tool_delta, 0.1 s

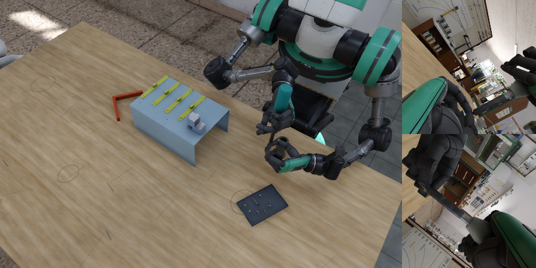R 158 691 561, -80 9 -60, 61 14 -78, 0, tips 16 50 120, 24 46 124, 5 37 119, -10 39 73, -22 37 71. L 199 806 603, -71 -22 67, 69 0 73, 0, tips 18 -38 106, 19 -51 108, 7 -44 68, -10 -42 60, -22 -40 54. Base. Camera 1013, -1 78 62, 100 1 0

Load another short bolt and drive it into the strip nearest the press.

R499500500500501500500t514528482i490475484m499494496r500501492l501502489 L498500500500500500500t501498499i500502499m500500501r500501500l501500500 B500500500
